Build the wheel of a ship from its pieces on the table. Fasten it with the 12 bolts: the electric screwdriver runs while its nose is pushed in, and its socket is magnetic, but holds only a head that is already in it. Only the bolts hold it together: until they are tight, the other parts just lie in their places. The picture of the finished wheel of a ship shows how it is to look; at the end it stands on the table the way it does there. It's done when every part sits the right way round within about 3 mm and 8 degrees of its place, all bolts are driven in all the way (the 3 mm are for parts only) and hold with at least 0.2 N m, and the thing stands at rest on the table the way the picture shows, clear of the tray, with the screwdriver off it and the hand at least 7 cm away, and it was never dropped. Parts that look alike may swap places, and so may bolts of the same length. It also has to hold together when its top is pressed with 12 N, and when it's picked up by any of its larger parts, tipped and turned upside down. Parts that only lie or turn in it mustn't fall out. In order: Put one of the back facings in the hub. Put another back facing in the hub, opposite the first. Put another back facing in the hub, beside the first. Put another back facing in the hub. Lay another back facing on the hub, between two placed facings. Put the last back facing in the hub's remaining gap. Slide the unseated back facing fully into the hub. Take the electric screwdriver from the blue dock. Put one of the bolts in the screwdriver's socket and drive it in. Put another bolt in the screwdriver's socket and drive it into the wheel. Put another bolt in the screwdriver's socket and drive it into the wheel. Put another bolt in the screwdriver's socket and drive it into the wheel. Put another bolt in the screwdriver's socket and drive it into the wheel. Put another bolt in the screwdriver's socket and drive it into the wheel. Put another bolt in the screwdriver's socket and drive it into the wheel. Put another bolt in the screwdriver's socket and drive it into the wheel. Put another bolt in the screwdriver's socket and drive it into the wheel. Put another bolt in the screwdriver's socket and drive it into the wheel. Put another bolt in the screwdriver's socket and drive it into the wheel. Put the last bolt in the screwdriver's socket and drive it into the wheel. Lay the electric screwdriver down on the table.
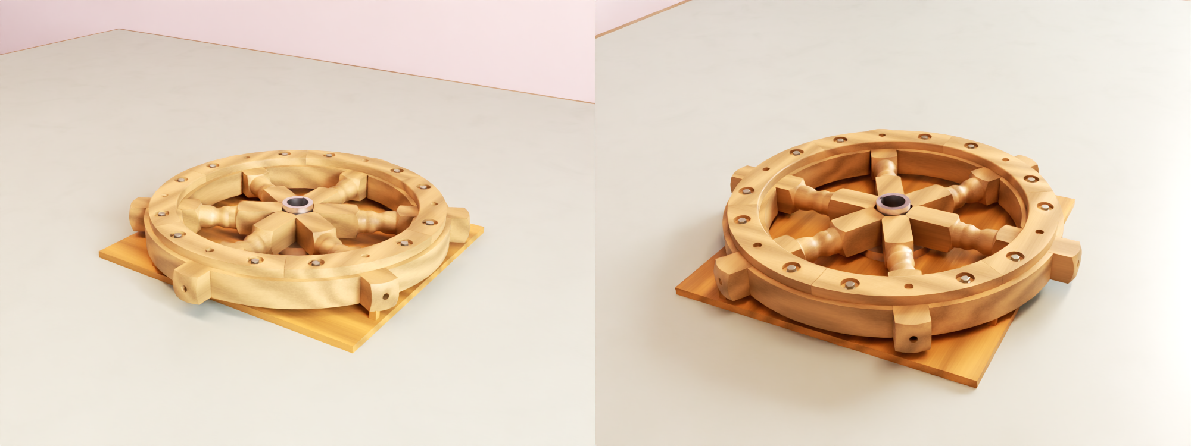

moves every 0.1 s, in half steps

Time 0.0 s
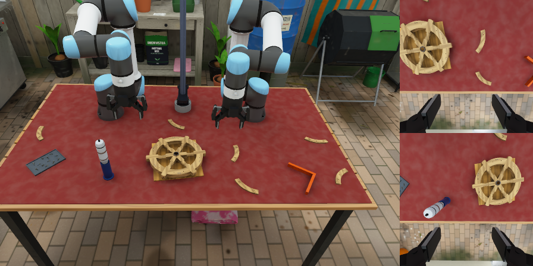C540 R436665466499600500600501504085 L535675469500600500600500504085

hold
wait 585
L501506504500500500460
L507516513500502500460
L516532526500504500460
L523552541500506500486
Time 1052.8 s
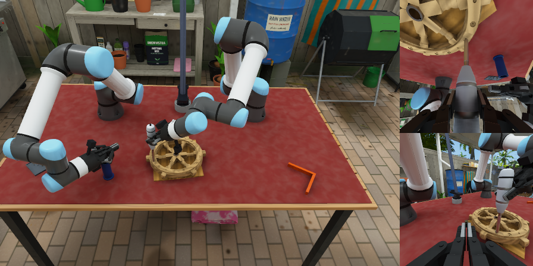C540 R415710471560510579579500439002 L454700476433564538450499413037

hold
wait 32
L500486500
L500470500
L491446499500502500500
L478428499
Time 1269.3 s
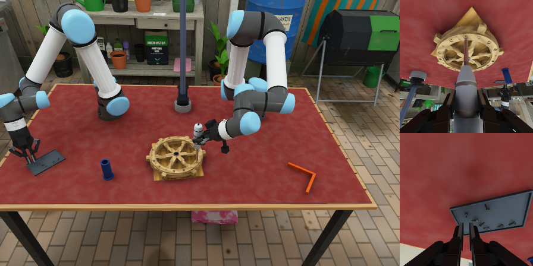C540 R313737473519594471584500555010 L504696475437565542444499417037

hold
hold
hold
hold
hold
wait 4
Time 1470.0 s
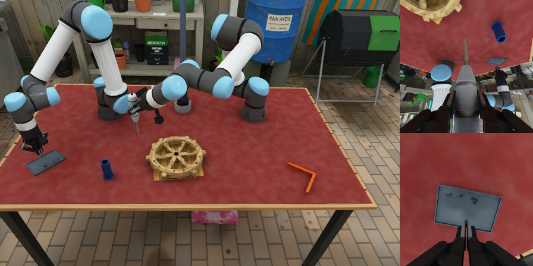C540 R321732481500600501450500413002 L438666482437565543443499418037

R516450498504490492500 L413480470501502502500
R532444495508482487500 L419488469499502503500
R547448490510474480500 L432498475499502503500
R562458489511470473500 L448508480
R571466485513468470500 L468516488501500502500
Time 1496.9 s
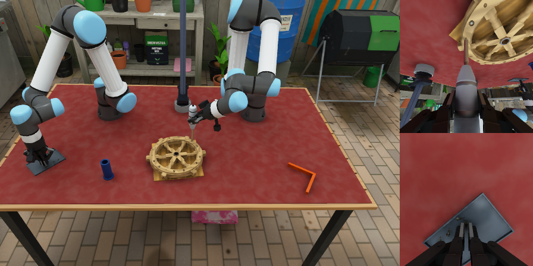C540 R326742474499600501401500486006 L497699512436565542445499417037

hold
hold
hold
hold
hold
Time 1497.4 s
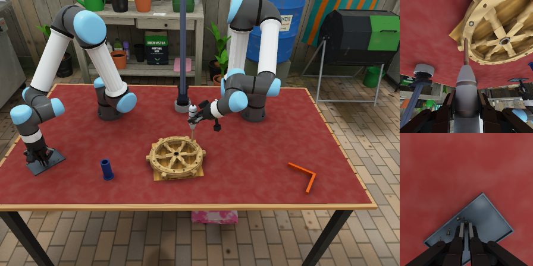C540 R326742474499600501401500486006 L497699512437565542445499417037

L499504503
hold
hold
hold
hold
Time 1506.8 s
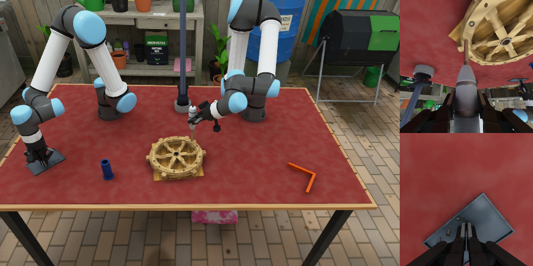C540 R326743474499600501401500486002 L497700513436565542444499417037

L500508500
hold
L500506500
hold
R500492500
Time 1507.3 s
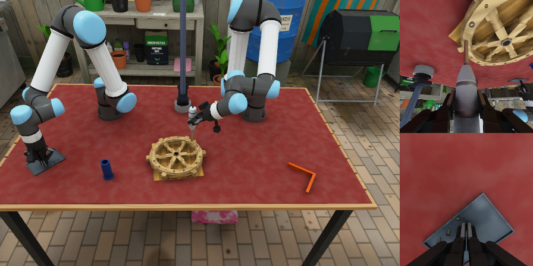C540 R326743474499600501401500486002 L497701513436565542444499417037

R500484500
R500480500 L501506502
R500482500
R500480500
R500480500
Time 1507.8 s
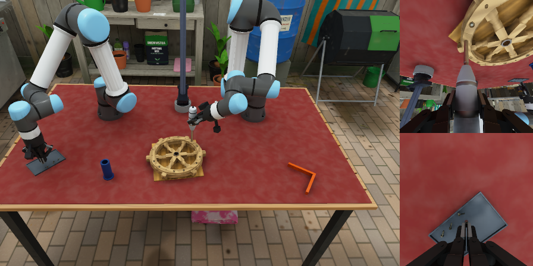C540 R326737474499600500401499486002 L497701513436564542445499417037

R500480500
R499480498
R501470497500498500500
R506460500501494497500
R515452499504486492500
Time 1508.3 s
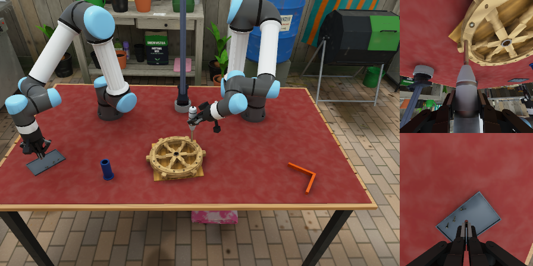C540 R327729474501600501402501482002 L497701513436564542445499417037

R525448498508474487500 L501506502
R537450495510464481500
R549456493512456474500
R554466491511452471500
R557474493511452471500
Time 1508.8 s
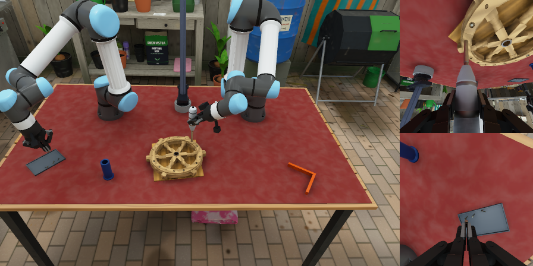C540 R339717473517598513417522448002 L497701513436564542444498417037

R561482491510454469500
R562486490508454468500 L500506500
R564488490507454466500
R564490490506456464500
R563494492506458464500
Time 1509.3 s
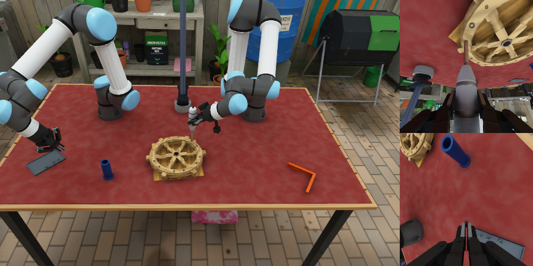C540 R356713470536588531456545423002 L497702513436564542445499417037

R565494492504458463500
R567494491503460461500
R567494491502460459500 L500506500
R565496492504462456500
R565496492504464456500
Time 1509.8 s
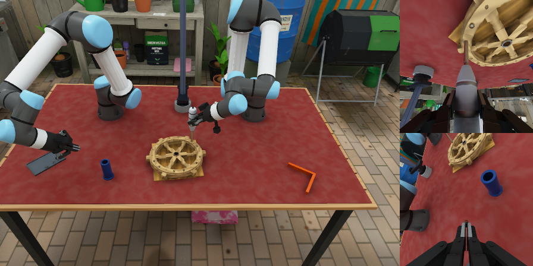C540 R374711468549571550506555416002 L497702513436564542445499417037

R563498492501466455500
R563498492500466453500
R565498492502468451500
R566498494502472451500
R564500496501474449500
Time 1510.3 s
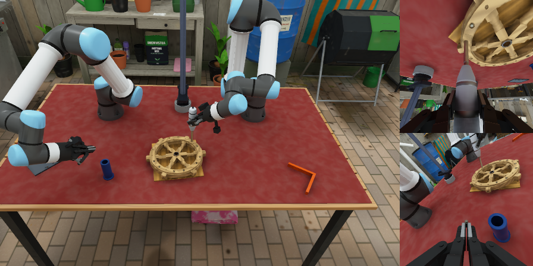C540 R392710467558547567552541426002 L497702513436564542445499417037

R565500498501476449500 L501506502
R566500502501480449500
R564500507502482446500
R563500511503486448500 L500500500
R559500515501490455500 L498498501
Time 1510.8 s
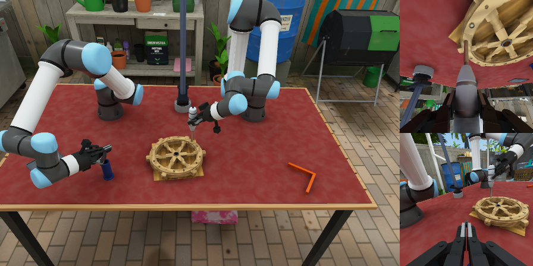C540 R409709469560518578577511437002 L497702513436564542445499417037

R546500516501494468500 L498498501500496500500
R531500516501498478500 L498496501498492501500
R515502512500500489500 L501496502498494501500
L501496502500496500500
L500492500500496500500
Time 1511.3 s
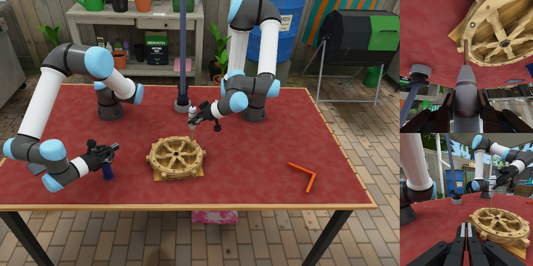C540 R415710472561509579579500439002 L497701513434565538449499414037

L500490500500494500500
hold
hold
hold
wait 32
L502496499
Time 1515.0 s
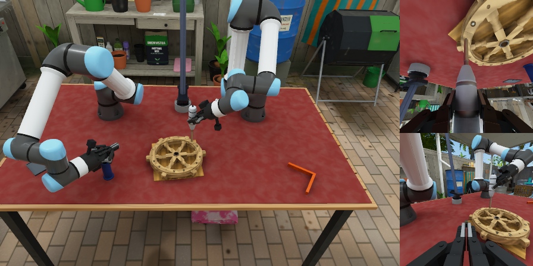C540 R415710472561509579579500439002 L497700513434565537450499413037

L502484499
L497466499
L480448492500498500500
L462438482500496500500
L444438473500494500500
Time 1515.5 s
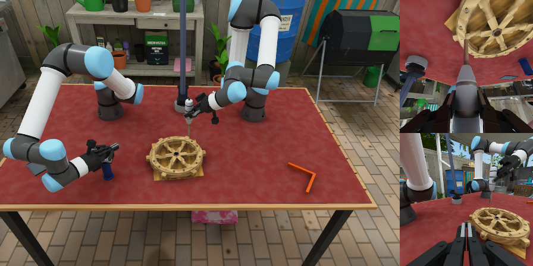C540 R415710472561509579579500439002 L491688510433566535452499412037

L428444466501492502500
L418454459501490502500
L413462459501488502500
L409466458499488503500
L409468458499488503500
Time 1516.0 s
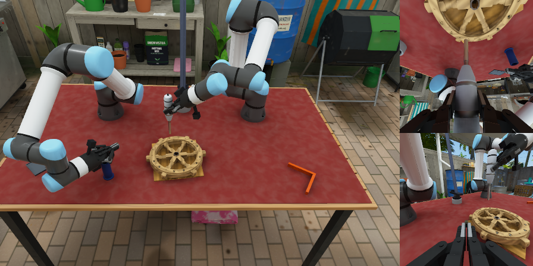C540 R415710472561510579579500439002 L468677500431566530460499408037

L408468456499486503500
L408468456499486504500
L410468456499486504500
L412468455499488503500
L410468456499488503500
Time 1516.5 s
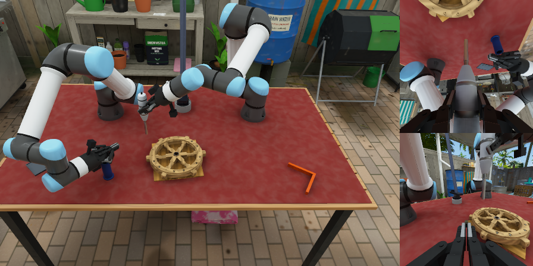C540 R415710472561510579579500439002 L443669488428565523470500405037

L409470454499486503500
L409474454499486503500
L413480452499488503500
L426492459499488503500
L439502466499488503500
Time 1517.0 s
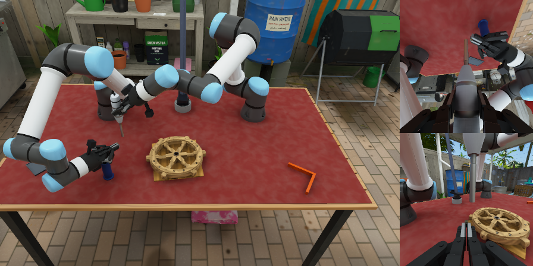C540 R415710472561510579579500439002 L421664476426565515480500402037

L460512478
L479518488499494503500
L494512494
hold
hold
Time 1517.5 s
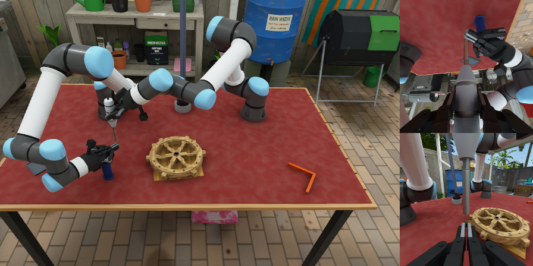C540 R415710472561509579579500439002 L416667474424564512484499401037

hold
hold
L500498500
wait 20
L502504499500506500500
L503512501500514500500
L503514501500516500500
R500498500 L502510499500512500500
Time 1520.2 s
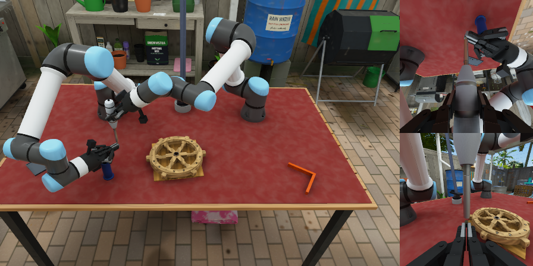C540 R415710472561509579579500439002 L416669474426565517476499403037

L502504499500506500500
L500502500
L500502500
L500504500
hold
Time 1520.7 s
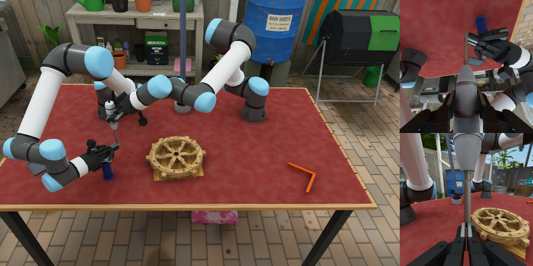C540 R415709472561510579579500439002 L417671474426565519474499404037

L498504501
L498504501500494500500
L498504501500486500500
L500502500500480500500
L500502500500476500500
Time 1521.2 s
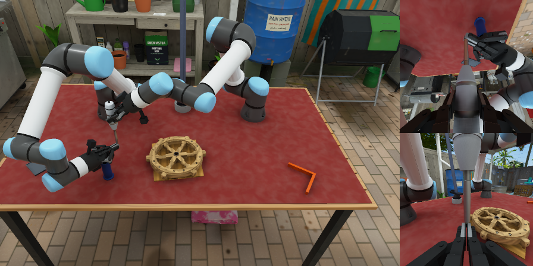C540 R415710472561510579579500439002 L416671474424565511485499401037

L499504498500474500500
L499504498500472500500
L500504500500480500500
hold
hold
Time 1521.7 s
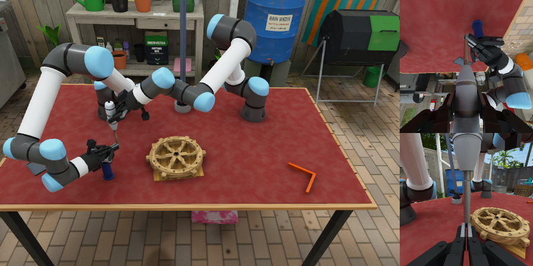C540 R415710472561510579579500439002 L416671474424565498501499400037

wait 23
L500502500
L500496500
L498488501
L496480501
L498478501
L500486500
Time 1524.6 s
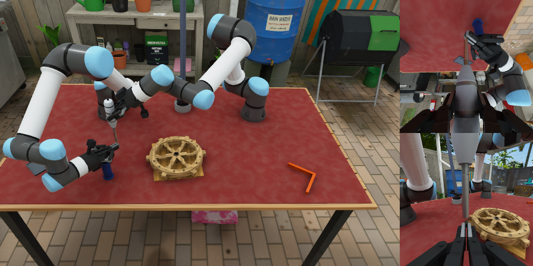C540 R415709472561509579579500439002 L416668474424565499501499400037

hold
hold
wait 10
R500500500497500503500
R500500500492500507500
R500498500488500508500
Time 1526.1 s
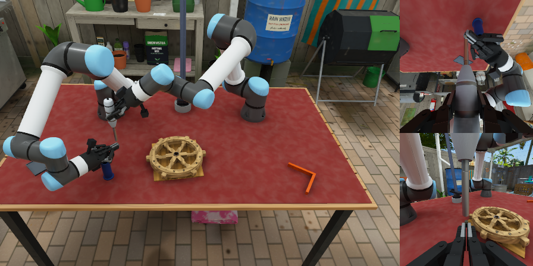C540 R415709472560513579579500439002 L416667474424565499501499400037

hold
hold
R500502500
L500498500
hold
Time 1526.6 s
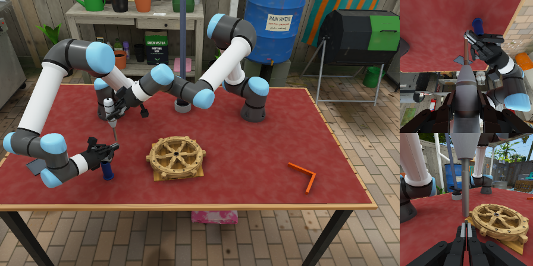C540 R415709472560517578579500439002 L416667474424565499501499400037

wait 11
L500496500500504500500
L499496498500508500500
L501496497500514500500
L502498499501518502500
L500496500501514502500
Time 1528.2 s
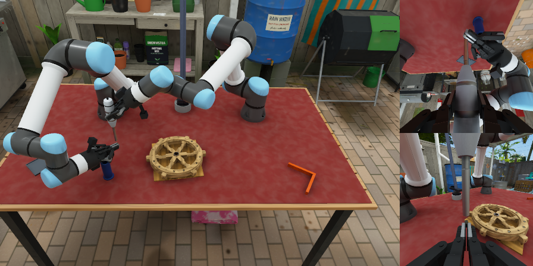C540 R415709472560517578579500439002 L416667474424565506491499400037

L500496500500510500500
hold
hold
hold
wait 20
L502502499
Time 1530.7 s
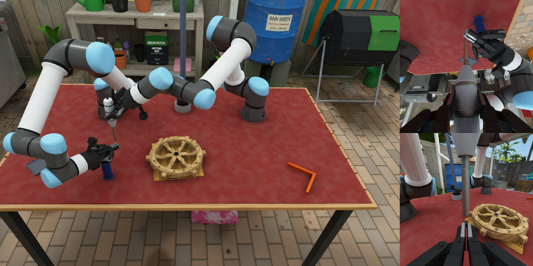C540 R415709472560517578579500439002 L416667474424565509487499401037

L503510501
L503516503
L503514503
R500498500 L502508499
hold
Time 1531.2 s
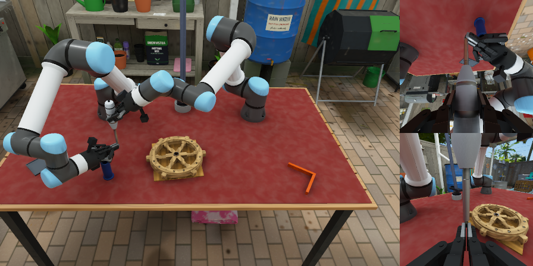C540 R415709472560517578579500439002 L416670474424565509487499401037

L500502500
L500502500
L500502500
L500502500
L500502500500496500500
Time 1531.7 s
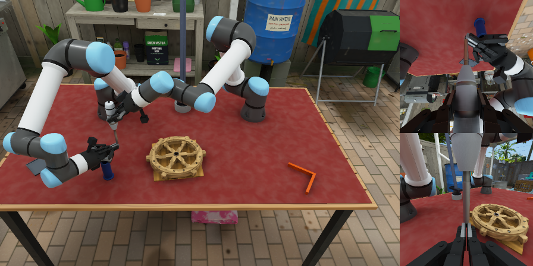C540 R415709472560517578579500439002 L416671474424565509487499401037

L500502500500490500500
L500502500500484500500
L500502500500480500500
L500500500500478500500
L500500500500476500500
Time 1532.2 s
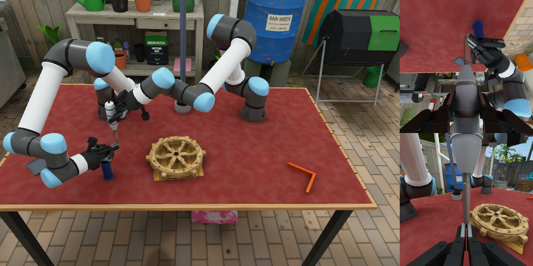C540 R415709472560517578579500439002 L416671474424565496504499400037

L500500500500480500500
L500502500
hold
hold
hold
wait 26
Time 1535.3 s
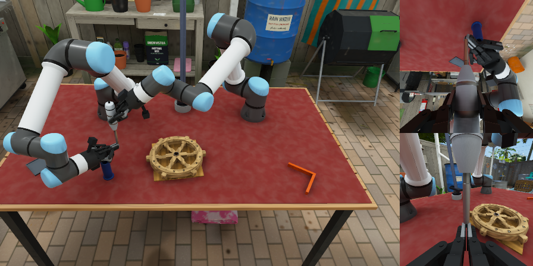C540 R415709472560517578579500439002 L416671474424564491511499401037

hold
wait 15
R500500500500500500514
R500500500500500500504
R497498497 L500496500
R489500487 L506484504498500501500
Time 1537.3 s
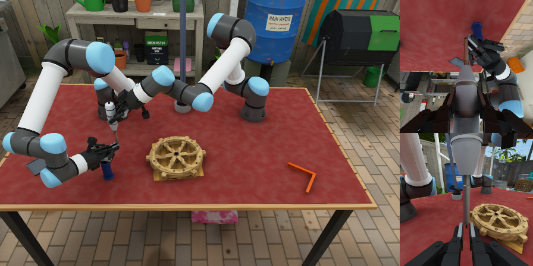C540 R414709471560517578579500439010 L416671474424565491511499401037

R473502478498498501500 L515478512499502498500
R448504478489496500500 L535488526499504496500
R425506486480496499500 L555502540497510492500
R411508502470494500500 L571512549499516490500
R405510515463490503500 L581518554500522487500
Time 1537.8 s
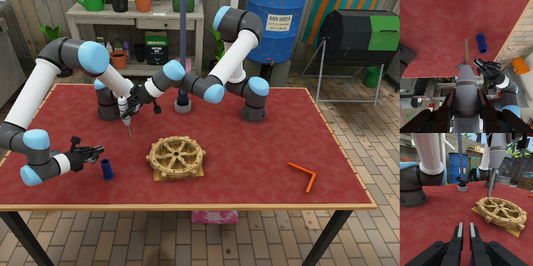C540 R396711468557530576582489443010 L430672484427569496502497400037

R400510523459488504500 L584520557500524487500
R397514528458486507500 L582520558500526487500
R398514530459484510500 L584520557502528489500
R401512531460484512500 L584522557504528492500
R403514530459482515500 L582524558504528494500
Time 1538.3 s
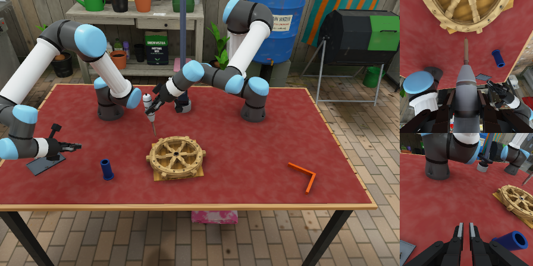C540 R368714476546560566589476460010 L452678500434574513478497403037

R404518530460482519500 L581524556505528496500
R404526530463482522500 L581528556506528500500
R406536529464482525500 L579534555506528504500
R418548527465482527500 L574538552506528506500
R432556524468484530500 L567538546507526508500
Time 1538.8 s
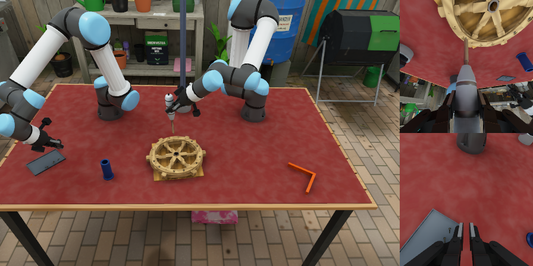C540 R344724483523585547597485481010 L473687514437570532455499411037

R453558517473486531500 L551540535507522508500
R469554509478486527500 L534540524505518509500
R484542503484490521500 L517534513505514507500
R496532499490494514500 L508526506502508506500
R500516500 L503514501
